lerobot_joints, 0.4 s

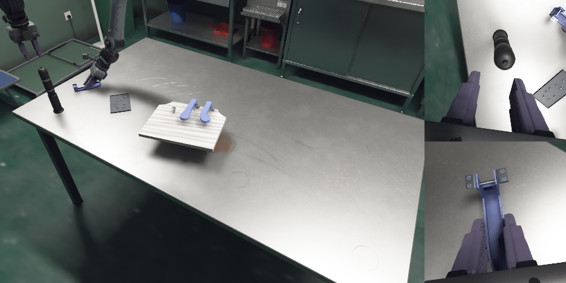R joints 10 28 -79 41 11 22 -142, 313 -223 19, 47 53 -71, 75 -66 0, 24. L joints 69 8 -112 100 -69 -24 -17, 300 2 296, -1 0 -100, -32 -95 0, 38. Torso joints 732. Base. Camera -874 728 900, 32 -66 -68, -90 -44 1
{"right_j1.pos": 10.1, "right_j2.pos": 27.9, "right_j3.pos": -79.5, "right_j4.pos": 40.7, "right_j5.pos": 11.0, "right_j6.pos": 22.3, "right_j7.pos": -142.4, "right_grip.pos": 25, "left_j1.pos": 69.4, "left_j2.pos": 7.7, "left_j3.pos": -112.3, "left_j4.pos": 99.6, "left_j5.pos": -68.5, "left_j6.pos": -23.8, "left_j7.pos": -17.4, "left_grip.pos": 40, "t1.pos": 731.7, "forward.pos": 0.0, "left.pos": 0.0, "turn_left.pos": 0.0}

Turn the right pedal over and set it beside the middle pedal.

{"right_j1.pos": 9.4, "right_j2.pos": 37.3, "right_j3.pos": -79.8, "right_j4.pos": 58.1, "right_j5.pos": 11.1, "right_j6.pos": 14.8, "right_j7.pos": -141.6, "right_grip.pos": 0, "left_j1.pos": 69.4, "left_j2.pos": 7.8, "left_j3.pos": -112.3, "left_j4.pos": 99.7, "left_j5.pos": -68.4, "left_j6.pos": -23.8, "left_j7.pos": -17.5, "left_grip.pos": 40, "t1.pos": 731.8, "forward.pos": 0.0, "left.pos": 0.0, "turn_left.pos": 0.0}
